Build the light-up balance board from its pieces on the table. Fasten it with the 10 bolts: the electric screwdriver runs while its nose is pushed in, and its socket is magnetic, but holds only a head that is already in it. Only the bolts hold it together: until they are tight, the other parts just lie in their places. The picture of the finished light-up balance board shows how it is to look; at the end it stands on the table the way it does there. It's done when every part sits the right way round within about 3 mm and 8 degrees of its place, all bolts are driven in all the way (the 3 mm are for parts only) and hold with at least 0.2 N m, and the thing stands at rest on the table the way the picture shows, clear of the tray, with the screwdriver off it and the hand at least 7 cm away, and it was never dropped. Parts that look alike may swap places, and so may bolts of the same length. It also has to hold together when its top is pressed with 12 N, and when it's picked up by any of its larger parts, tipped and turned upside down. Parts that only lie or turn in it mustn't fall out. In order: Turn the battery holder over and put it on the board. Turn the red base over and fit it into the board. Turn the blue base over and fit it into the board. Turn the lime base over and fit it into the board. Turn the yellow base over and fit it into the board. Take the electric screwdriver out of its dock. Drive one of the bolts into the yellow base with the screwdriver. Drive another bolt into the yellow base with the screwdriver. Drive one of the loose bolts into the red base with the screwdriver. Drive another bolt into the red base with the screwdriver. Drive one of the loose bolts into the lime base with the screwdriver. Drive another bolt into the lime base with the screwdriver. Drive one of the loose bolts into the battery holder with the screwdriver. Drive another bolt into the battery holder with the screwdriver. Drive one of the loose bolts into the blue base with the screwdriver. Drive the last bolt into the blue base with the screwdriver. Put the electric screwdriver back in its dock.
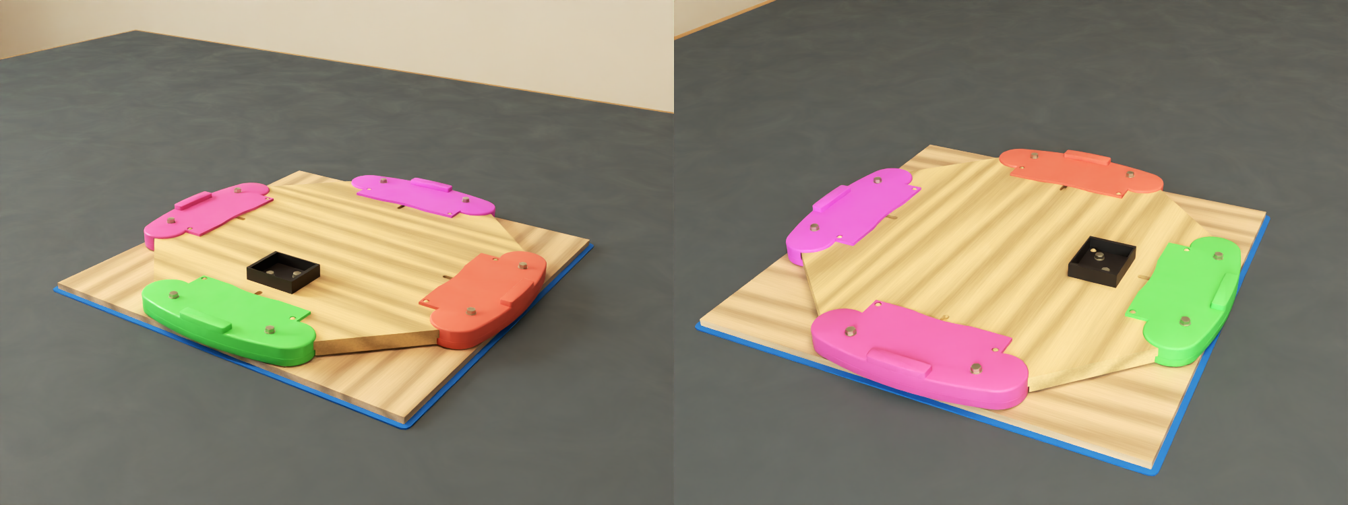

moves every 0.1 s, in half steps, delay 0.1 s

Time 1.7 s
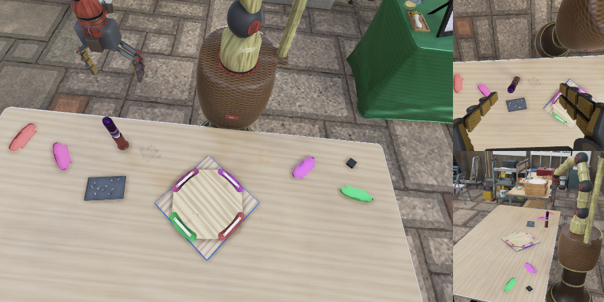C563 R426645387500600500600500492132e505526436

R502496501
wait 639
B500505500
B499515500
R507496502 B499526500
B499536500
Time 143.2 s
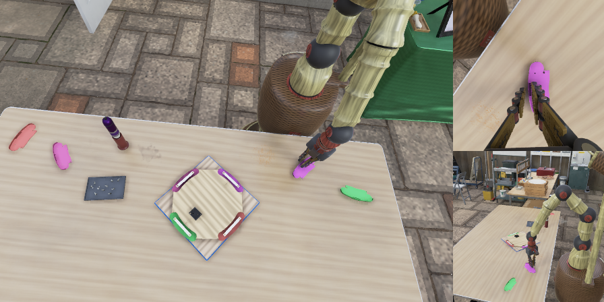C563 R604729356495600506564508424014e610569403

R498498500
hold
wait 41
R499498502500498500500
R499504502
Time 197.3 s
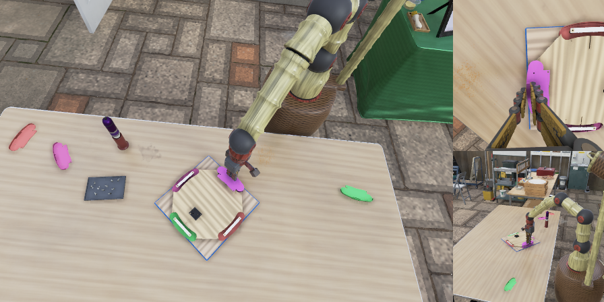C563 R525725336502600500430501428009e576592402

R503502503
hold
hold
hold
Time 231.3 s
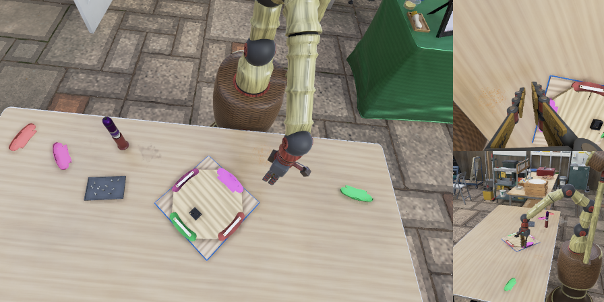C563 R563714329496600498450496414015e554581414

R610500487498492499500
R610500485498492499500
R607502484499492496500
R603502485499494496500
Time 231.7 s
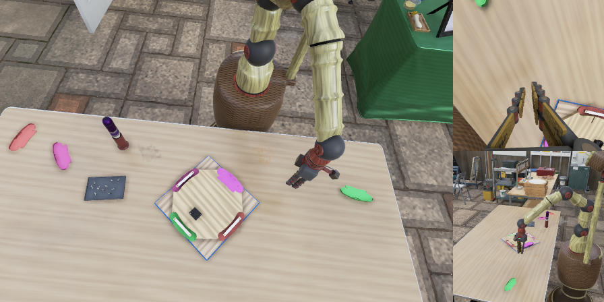C563 R589715326495600496455495411015e565585408

R602502487498494499500
R604502487498492499500
R604504487497492497500
R604504487497492497500
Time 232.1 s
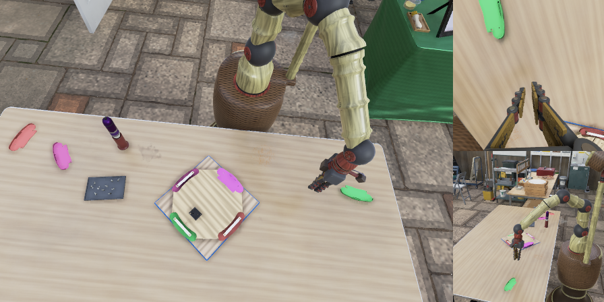C563 R609716323495600496460494409015e573588404

R600506487498492499500
R598508490498494499500e553542474
R600508489497494497500
R600508489497492497500
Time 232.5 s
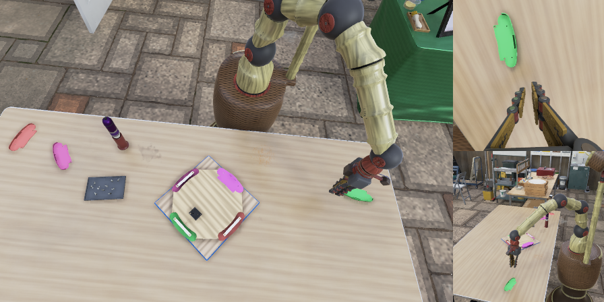C563 R631718320496600494464493407015e584594399

R596506488497492497500
R586514489500494498500
R572520490500496498500
R554524493498496499500
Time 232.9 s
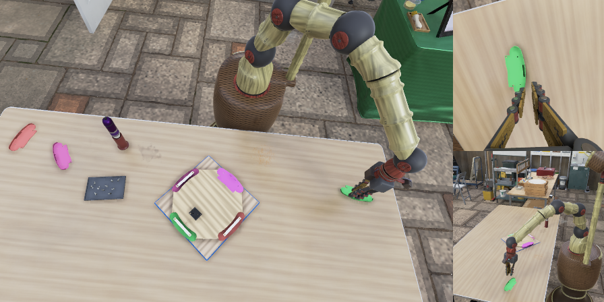C563 R651720317497600493469492405015e595602395

R532528494
R514528497
R503522497
R498514500
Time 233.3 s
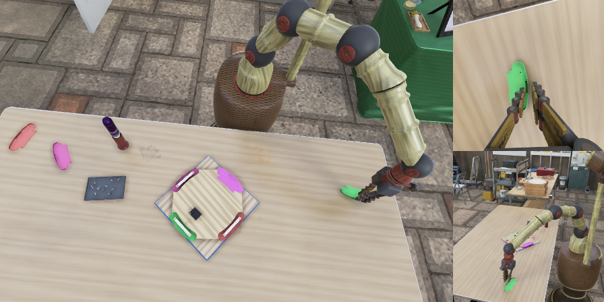C563 R660727316497600492471492405015e601608392

R497504503500500498500
hold
hold
hold
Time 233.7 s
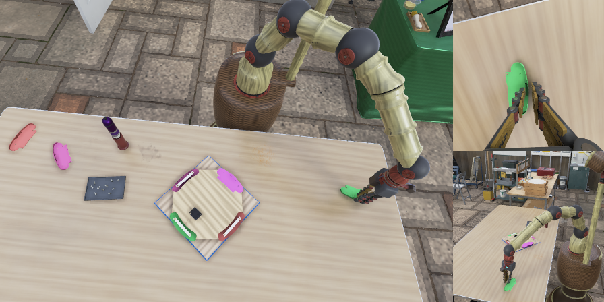C563 R660729316498600492471492405015e601609391

hold
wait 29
R499500502
R499506502
R498510500
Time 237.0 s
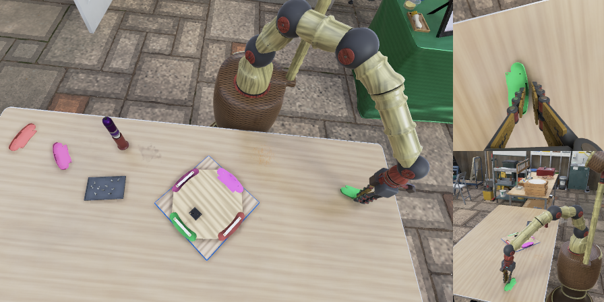C563 R660730316498600492471492405015e601609391

R496510501
R496508501
R497506503
hold
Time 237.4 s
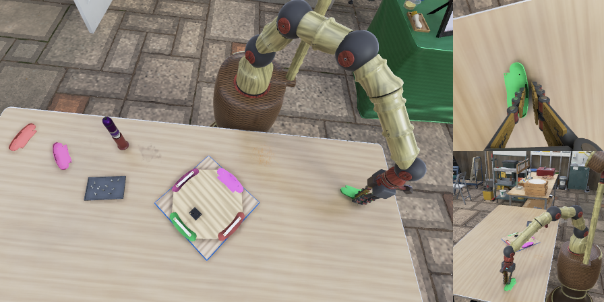C563 R659733315498600492471492405015e601610391

R499500502500498500485
hold
hold
hold
hold
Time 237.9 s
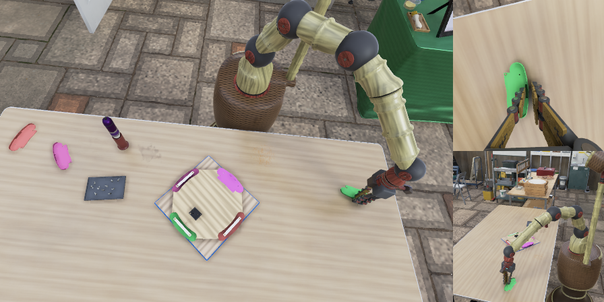C563 R659733315498600492471492404012e602611390

hold
hold
hold
hold
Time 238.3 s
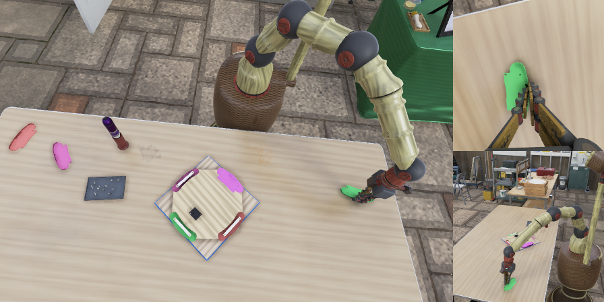C563 R659733315498600492472492404002e602611390

hold
hold
hold
hold
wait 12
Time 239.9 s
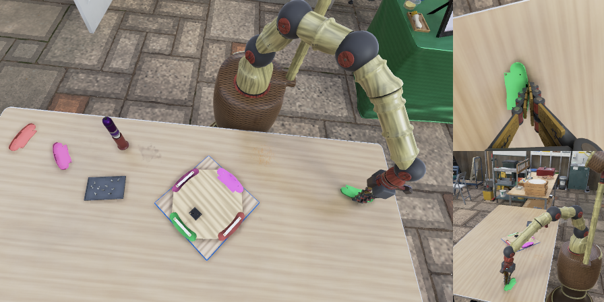C563 R659733315498600492472492404002e602611390

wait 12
R499494502
R499484502
R498470500e505482495
R498452500e506464492
R500440500e506452492
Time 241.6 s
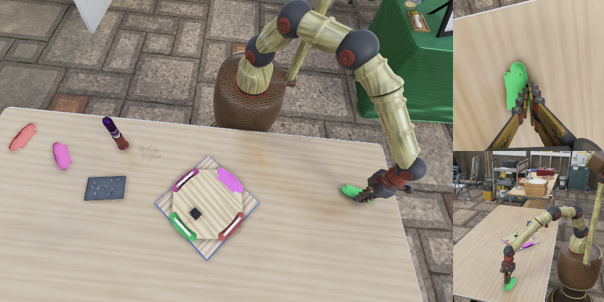C563 R659731315497600492472492404002e601609391

R499436502e506450492
R499434502e506446492
R499430502e506442492
R499432502e506446492
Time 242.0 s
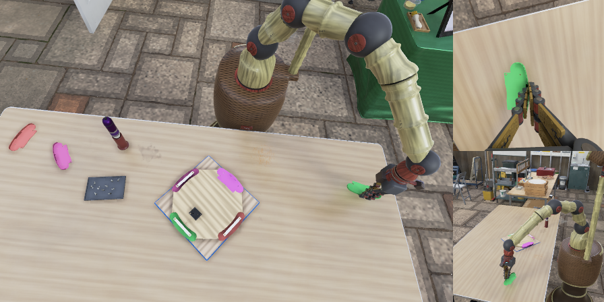C563 R659716315498600492472492404002e601592391

R499436502e506452492
R499446502e506460492
R499458502
R499474502e506488492
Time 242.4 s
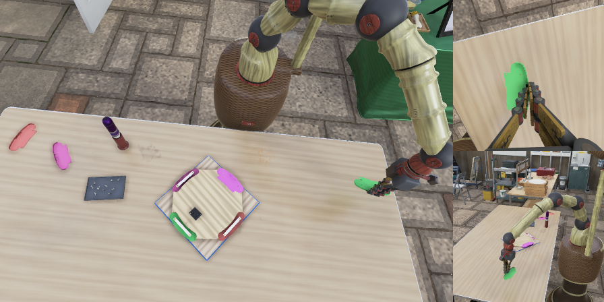C563 R659705315498600492472492404002e601583391

hold
hold
R497498503
hold
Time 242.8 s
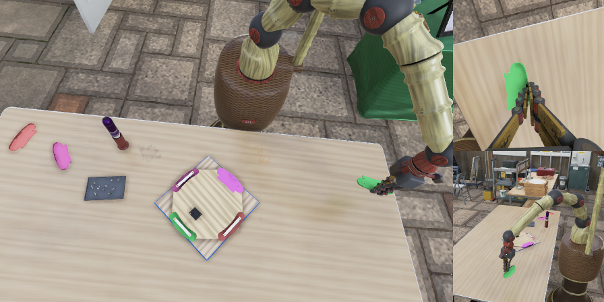C563 R659703315498600492472492404002e602580390

hold
hold
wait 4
R493496504500502500500
R483496504500504500500
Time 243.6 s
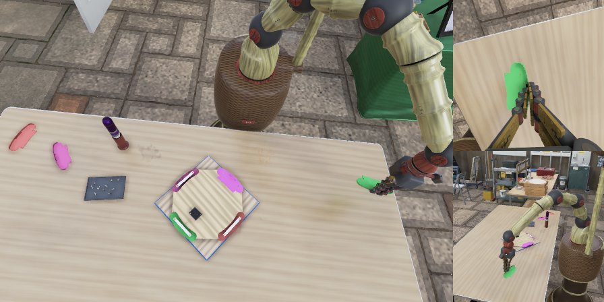C563 R659702315498600492472492404002e601580390

R465496507500506498500
R445496510498510499500
R423498513498516500500
R407502517500518502500
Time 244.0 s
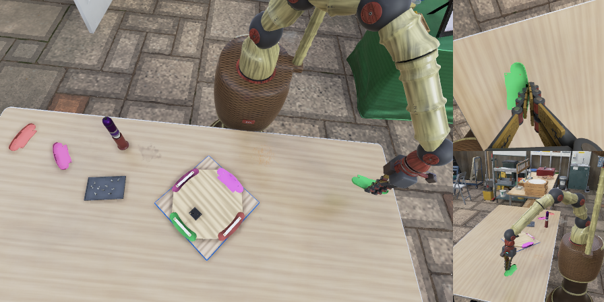C563 R653703316498600492467491406002e598577392

R397502517500520502500
R390502521500520502500
R390500521499520502500
R392500521499520502500
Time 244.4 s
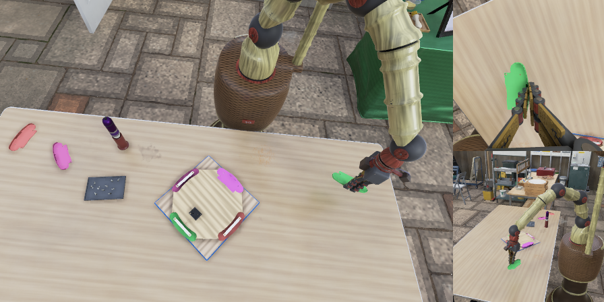C563 R632704320496600492454491412002e587571395

R394500520500520502500
R392500521500518502500
R392502523500518502500
R393500525499518502500
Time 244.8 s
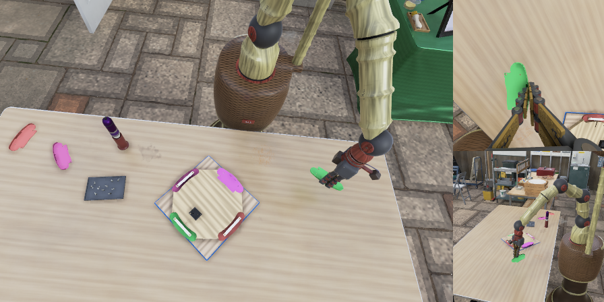C563 R609705324495600492442491419002e576565399

R395500526499518502500
R397500526500516502500
R398500528501516504500
R398500528501516504500
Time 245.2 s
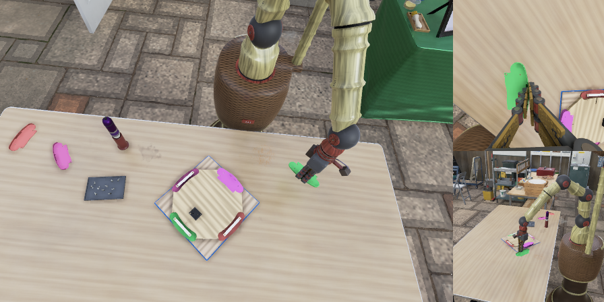C563 R587706329494600492432490427002e566561403

R398502528499516502500
R396504530500516502500
R394504530500516502500
R394502529500516502500
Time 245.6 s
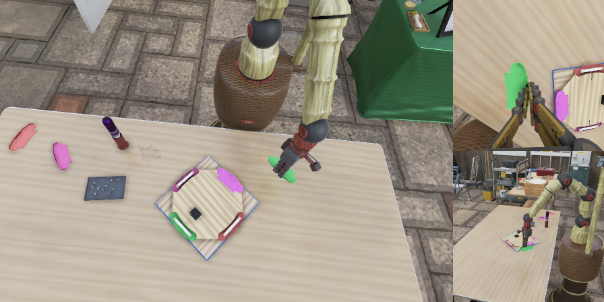C563 R563707335492599494423490437002e555558408

R394502530499516502500
R393502533499516504500
R393504535499514504500
R396504536500514502500
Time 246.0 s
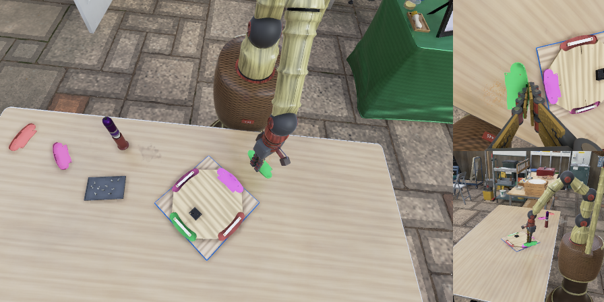C563 R543708341491599494417489445002e549557411

R398504538500516502500
R401504539501516504500
R401506541501514504500
R402508545500514502500
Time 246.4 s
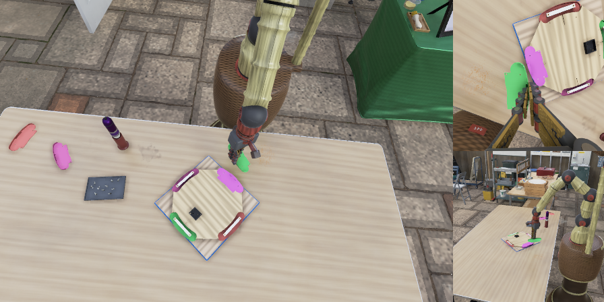C563 R522710349490599495412489455002e540557413

R402508547500514502500
R402504547501516504500
R402502547501516504500
R402504547501516504500
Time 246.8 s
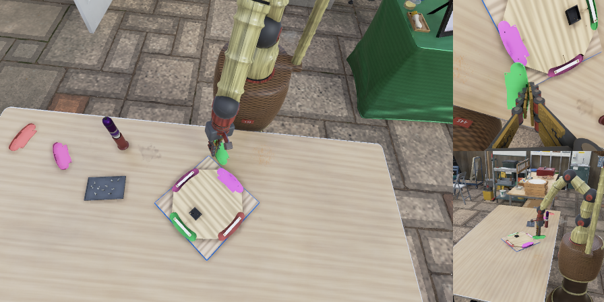C563 R501712358490599496407489464002e532557416

R403506549499514504500
R405510550500514502500
R408512554500516502500
R408512554501516504500
